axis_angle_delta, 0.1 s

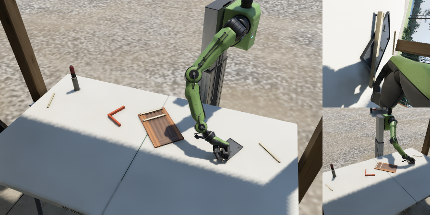R 312 -603 21, 61 -58 -54, 60 78 -16, 0, tips 18 39 106, 19 52 108, 6 43 69, -10 41 60. Base. Camera 607 -1543 1197, -46 60 -65, 80 60 -1

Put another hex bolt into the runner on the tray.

position: -0.1 0.0 0.1; rotation: -0.11 -0.86 0.50 4.0; gripper: 0.0; thumb: 0.1 0.2 -0.2; index: 0.1 -0.2 -0.1; middle: 0.0 0.0 0.0; ring: 0.0 0.0 0.0
base: 0.0 0.0 0.0
